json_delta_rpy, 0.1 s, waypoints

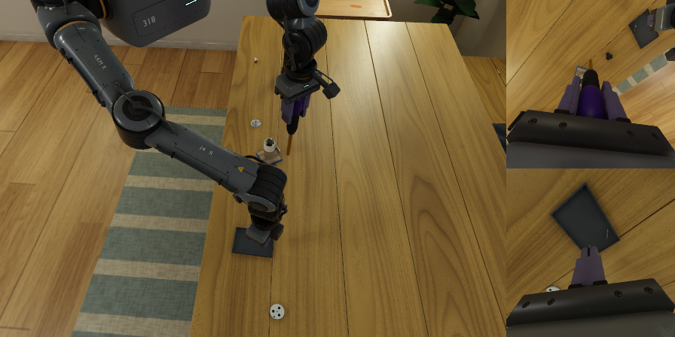R 612 -156 59, 0 0 -100, -24 97 0, 2. L 499 48 314, 0 0 -100, -17 -98 1, 34. Base. Camera 866 -431 918, -42 39 -81, 68 73 0

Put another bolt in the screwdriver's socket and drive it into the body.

{"right": {"position": {"x": 0.2, "y": 0.1, "z": -0.3}, "rotation": {"roll": -0.2, "pitch": -0.2, "yaw": 0.0}, "grip": 0.04}, "left": {"position": {"x": 0.1, "y": -0.3, "z": 0.3}, "grip": 0.00}, "base": {"forward": 0.3, "left": 0.1, "turn_left": 0.0}}
